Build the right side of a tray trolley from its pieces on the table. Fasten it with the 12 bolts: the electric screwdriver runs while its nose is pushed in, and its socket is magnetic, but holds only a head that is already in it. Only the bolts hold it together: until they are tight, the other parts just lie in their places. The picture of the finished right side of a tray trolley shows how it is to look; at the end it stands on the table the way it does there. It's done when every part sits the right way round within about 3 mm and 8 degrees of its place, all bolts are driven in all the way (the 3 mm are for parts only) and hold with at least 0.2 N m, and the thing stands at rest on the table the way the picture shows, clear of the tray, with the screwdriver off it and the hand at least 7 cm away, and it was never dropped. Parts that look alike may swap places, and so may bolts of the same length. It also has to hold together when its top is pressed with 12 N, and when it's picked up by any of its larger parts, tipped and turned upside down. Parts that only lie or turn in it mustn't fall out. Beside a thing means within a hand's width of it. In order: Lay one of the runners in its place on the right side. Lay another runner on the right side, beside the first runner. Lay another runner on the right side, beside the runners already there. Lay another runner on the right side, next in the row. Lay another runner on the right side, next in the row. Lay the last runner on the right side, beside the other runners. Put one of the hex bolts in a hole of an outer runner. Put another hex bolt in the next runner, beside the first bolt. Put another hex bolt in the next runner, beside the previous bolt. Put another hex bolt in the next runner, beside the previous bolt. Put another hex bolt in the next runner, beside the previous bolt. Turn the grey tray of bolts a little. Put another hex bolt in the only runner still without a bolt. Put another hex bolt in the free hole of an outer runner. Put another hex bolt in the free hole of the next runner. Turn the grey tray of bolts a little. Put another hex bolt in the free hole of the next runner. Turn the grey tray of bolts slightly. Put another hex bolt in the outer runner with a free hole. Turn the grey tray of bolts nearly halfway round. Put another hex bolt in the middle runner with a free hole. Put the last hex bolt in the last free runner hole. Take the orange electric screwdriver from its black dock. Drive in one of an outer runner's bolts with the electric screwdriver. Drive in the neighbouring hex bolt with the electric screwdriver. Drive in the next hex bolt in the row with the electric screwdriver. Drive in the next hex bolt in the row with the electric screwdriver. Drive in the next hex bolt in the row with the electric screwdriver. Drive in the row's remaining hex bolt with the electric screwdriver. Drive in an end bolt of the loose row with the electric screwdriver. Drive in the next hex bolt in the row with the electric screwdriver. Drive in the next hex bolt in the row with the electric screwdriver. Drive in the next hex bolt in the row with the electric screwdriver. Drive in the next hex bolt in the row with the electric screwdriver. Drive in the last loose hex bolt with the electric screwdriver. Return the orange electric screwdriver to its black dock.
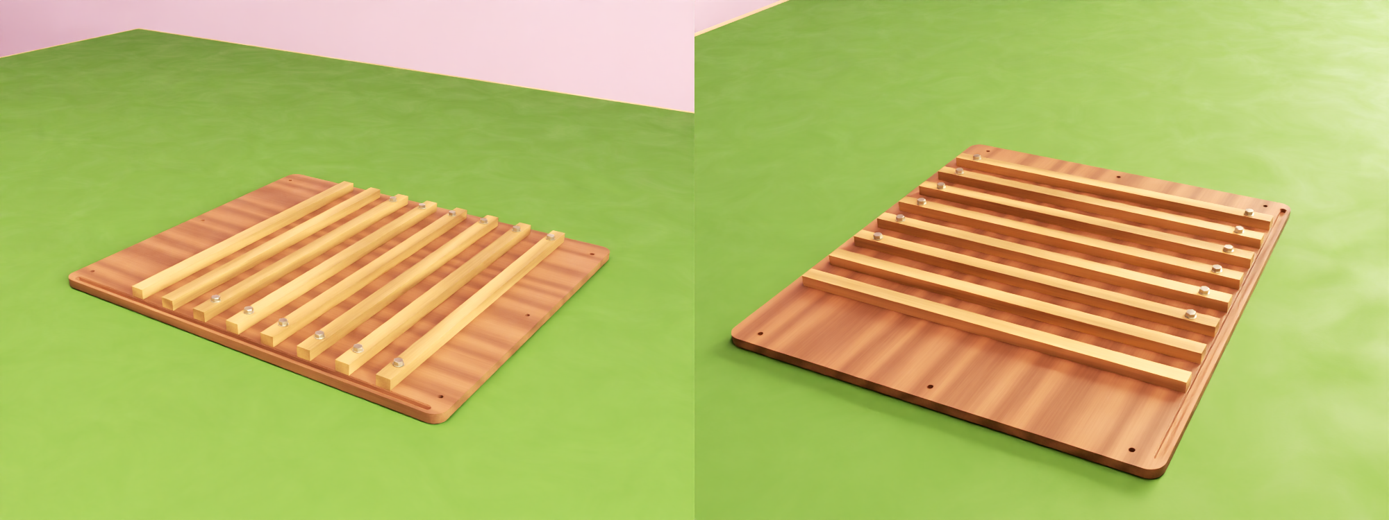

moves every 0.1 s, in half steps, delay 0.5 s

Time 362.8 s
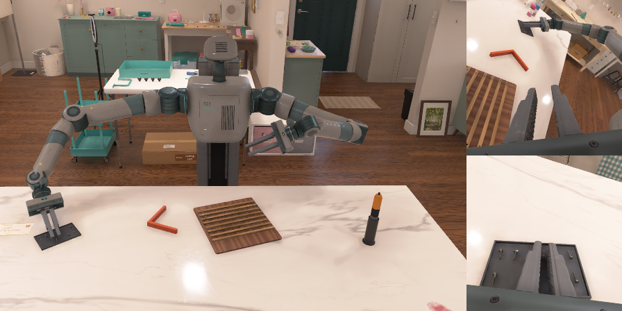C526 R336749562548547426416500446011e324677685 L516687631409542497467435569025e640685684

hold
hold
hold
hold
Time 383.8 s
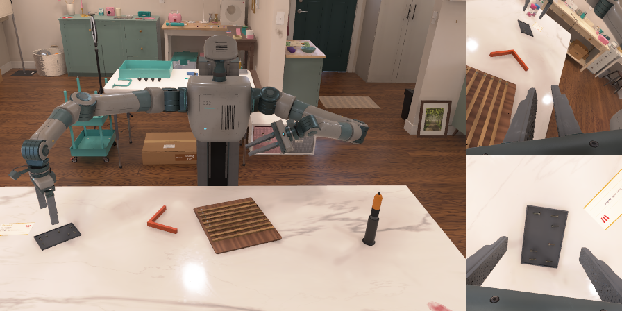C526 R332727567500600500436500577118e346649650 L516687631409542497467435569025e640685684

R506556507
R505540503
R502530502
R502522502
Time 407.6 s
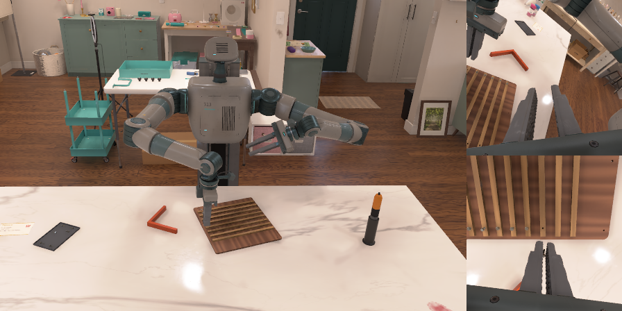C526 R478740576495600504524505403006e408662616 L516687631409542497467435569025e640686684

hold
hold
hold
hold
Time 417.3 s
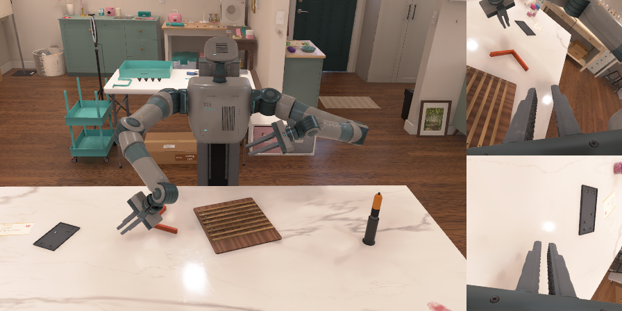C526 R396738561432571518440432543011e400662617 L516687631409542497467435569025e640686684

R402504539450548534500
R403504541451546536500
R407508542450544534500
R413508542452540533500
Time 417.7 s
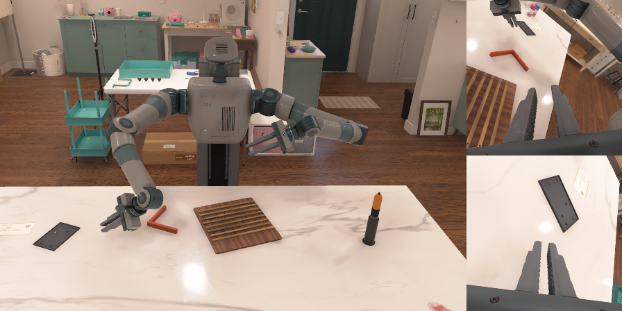C526 R379739566426563523473441577011e392664620 L516687631409542497467435569025e640686684

R425510540460534530500
R442516534468526524500
R460520523477518517500
R477522516486512509500
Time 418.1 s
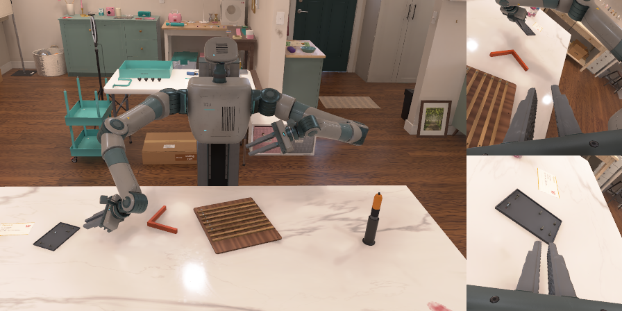C526 R361740572421555528510467594011e382666623 L516687631409542497467435569025e640686684

R490518509
R497514505
R498510502
R500504502
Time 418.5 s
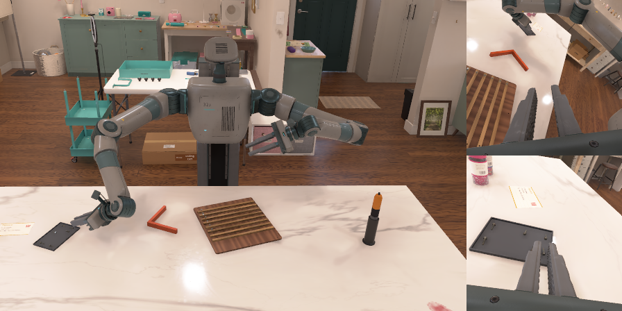C526 R348742579418548532533494594011e375669627 L516687631409542497467435569025e640686684

hold
hold
hold
hold
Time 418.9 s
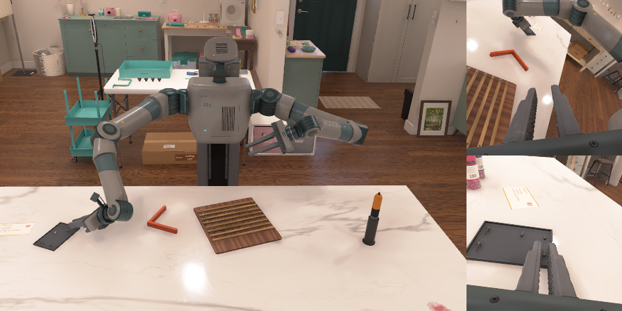C526 R346746580418547533537499593011e374672627 L516687631409542497467435569025e640686684

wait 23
R498498502
R491498506
R480498511498500502500
R465500516
R453502521
R452504521
R455504520500498498500e477494516
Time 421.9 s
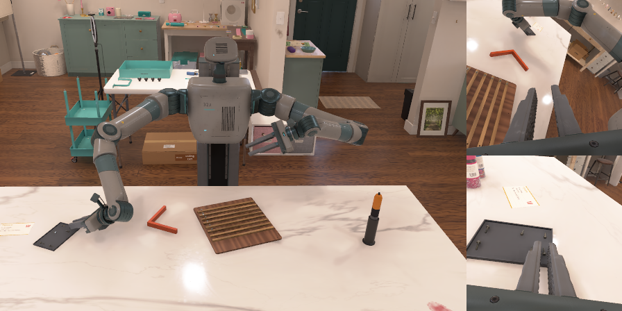C526 R346746580418547533537499593011e374673627 L516687631409542497467435569025e640686684

R469504515500500498500 Le498500498
R481504508500502500500
R490506502500506500500
R495500497500512500500
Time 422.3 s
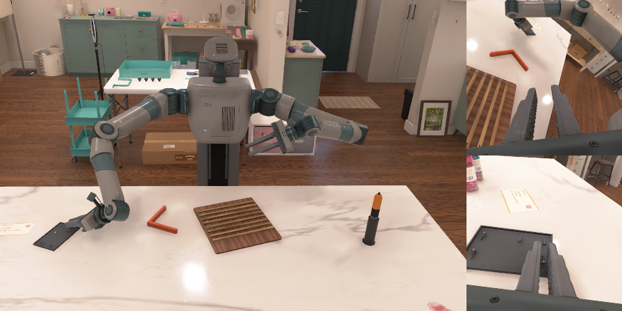C526 R340747582418546532537500593011e370672629 L516687631409542497467435569025e640686684

R498500498500514500500
R498498498500516500500
R498498498500514500500
R497498497498514500500
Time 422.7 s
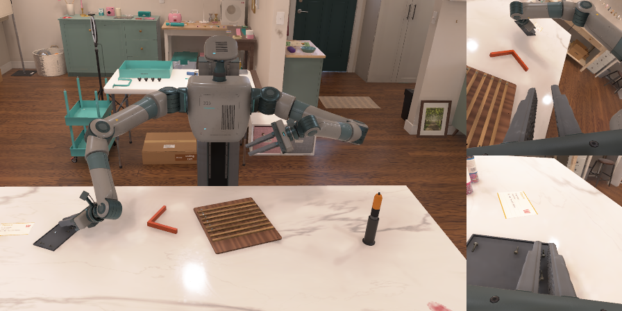C526 R334748585418547532537500593011e366672632 L516687632409542497467435569025e640686684

R497498497498514500500
R500498498500514500500
hold
R500498502500504500500
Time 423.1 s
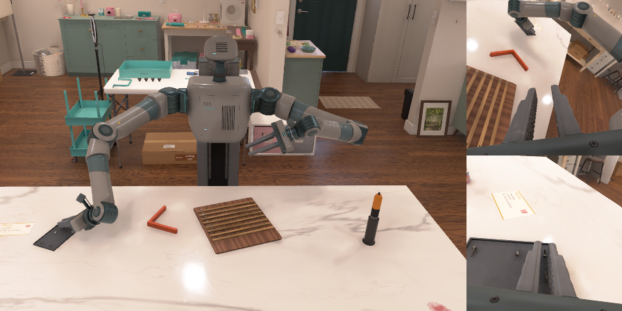C526 R333748584421547539544500590011e370675630 L516687631409542497467435569025e640686684

R499502506
R500504508
R497506507
R497506505
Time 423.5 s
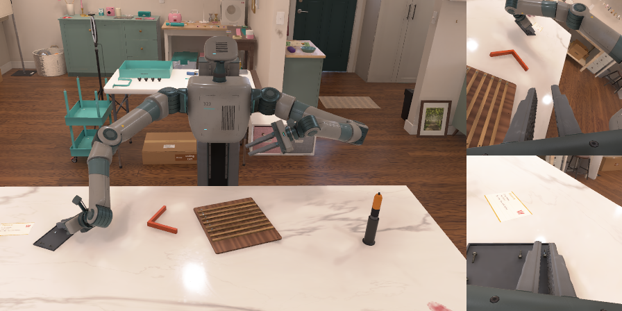C526 R333748583425547546553500585011e375678627 L516687631409542497467435569025e640686684

R499504504
hold
R501500504500500500489
hold
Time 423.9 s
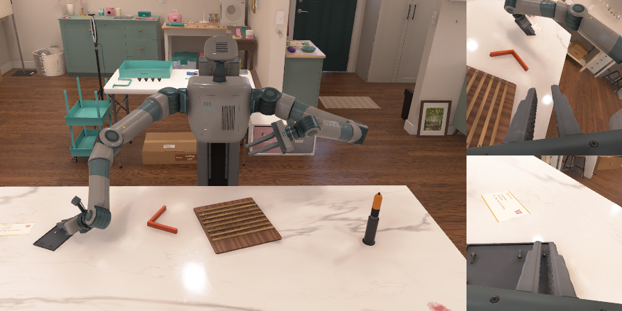C526 R333749583426547548554500584011e375679627 L516687631409542497467435569025e640686684

hold
hold
hold
hold
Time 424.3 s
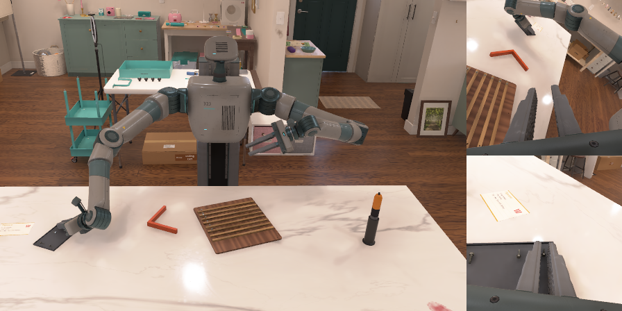C526 R333750584426547548554500584011e375679627 L516687631409542497467435569025e640686684

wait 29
R498496502
R500490502
R512482499500498498500
R528474498501498494500
R551472490500498490500
R572474484501496487500
R598480478502494483500
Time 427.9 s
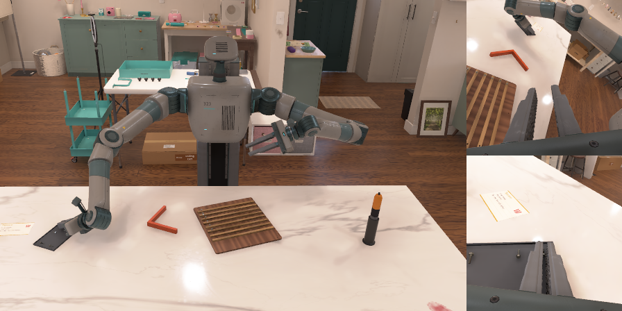C526 R333750584426547548554500584006e375679627 L516687631409542497467435569025e640686684

R613482474501492479500
R623486474501492477500
R625490474501492475500
R626492476501490475500e560478474
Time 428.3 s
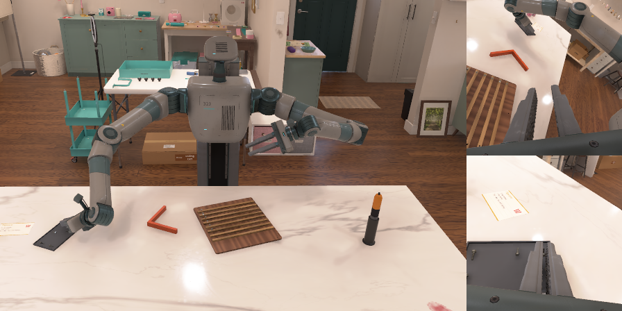C526 R337746583427549547553498585006e375676627 L516687631409542497467435569025e640686684

R626492477501490475500e562470476 Le499502496
R629492483499488476500
R630494487499488476500e557476481
R631488489501488475500e562472482 Le499504494
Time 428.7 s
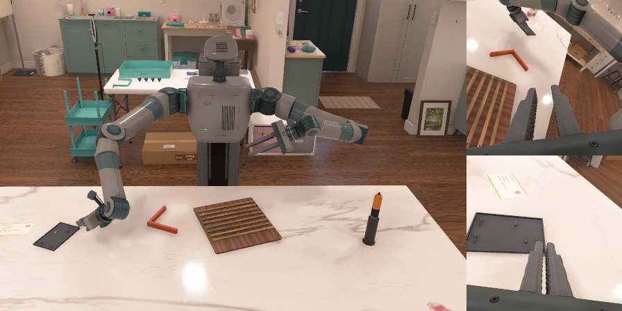C526 R357743578431557544548491587006e380672624 L516687631409542497467435569025e640686684

R632490493501490475500
R632494495499488478500
R632490495499488476500
R629490499499486476500e557482489
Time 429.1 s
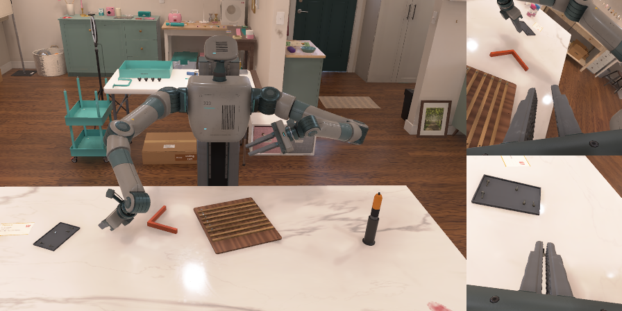C526 R380742574437567540540484590006e390667620 L516688631409542497467435569025e640686684

R628490504497486476500e557474491
R628490506497486478500 Le499500496
R629492508497486478500
R629496510497486476500
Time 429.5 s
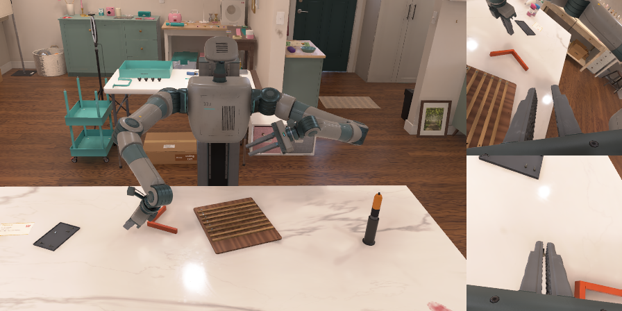C526 R404740572445576535530479593006e399663617 L516687631409542497467435569025e640686684

R628500514497484476500
R629498518497484476500
R628498522495484479500
R629498526495484479500
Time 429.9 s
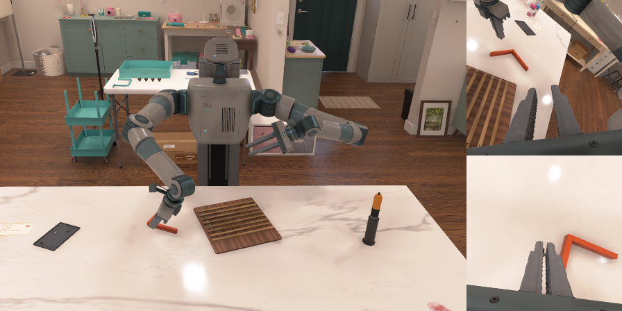C526 R428739571453583529519477596006e409658616 L516687631409542497468435569025e640687683

R627498528493484479500
R626496531495484479500
R629494534493484479500
R629494536493484479500
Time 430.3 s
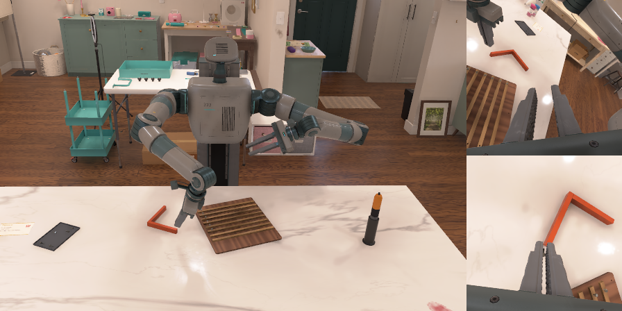C526 R452738573463590523506477597006e418657615 L516687631409542497467435569025e640686684

R630494540493484479500
R627496543494484481500
R623498546492484481500
R621500546492484481500
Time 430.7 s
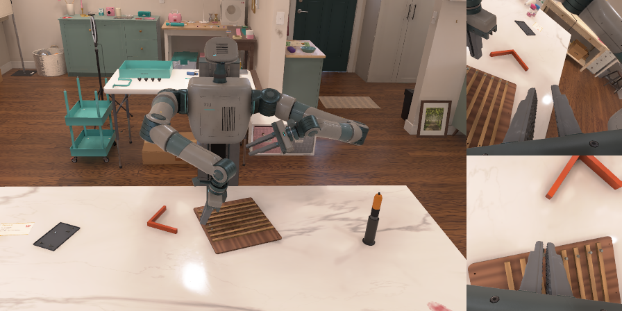C526 R476738578472595517493481598006e426657615 L516687631409542497467435569025e640686684

R619498547492484481500
R611502547492484483500
R598506541493486485500
R575514532493490487500
